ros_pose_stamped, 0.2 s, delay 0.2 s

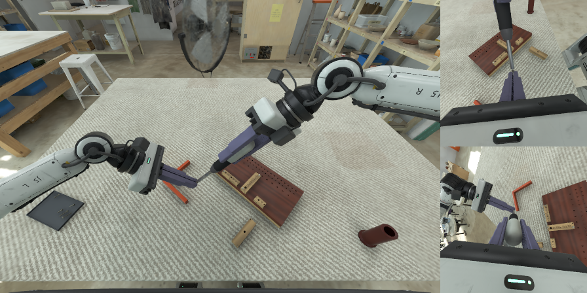R 396 -24 236, -4 64 -77, 33 -72 -62, 34. L 389 87 117, 5 -71 -70, -100 -7 0, 2. Base. Head 0 48. Camera 149 0 553, 67 0 -74, 0 -100 0
right_pose: {position: {x: 0.3961, y: -0.0242, z: 0.2362}, orientation: {x: -0.926, y: -0.164, z: -0.036, w: 0.340}}
right_gripper: {position: 0.0344}
left_pose: {position: {x: 0.3885, y: 0.0867, z: 0.1173}, orientation: {x: 0.675, y: -0.629, z: 0.281, w: 0.265}}
left_gripper: {position: 0.0016}
base: {forward: 0.0000, left: 0.0000, turn_left: 0.000}
head: {pan: 0.000, tilt: 0.837}

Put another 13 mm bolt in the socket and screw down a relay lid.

right_pose: {position: {x: 0.3963, y: -0.0203, z: 0.2327}, orientation: {x: -0.925, y: -0.163, z: -0.037, w: 0.340}}
right_gripper: {position: 0.0005}
left_pose: {position: {x: 0.3885, y: 0.0867, z: 0.1183}, orientation: {x: 0.674, y: -0.629, z: 0.282, w: 0.265}}
left_gripper: {position: 0.0002}
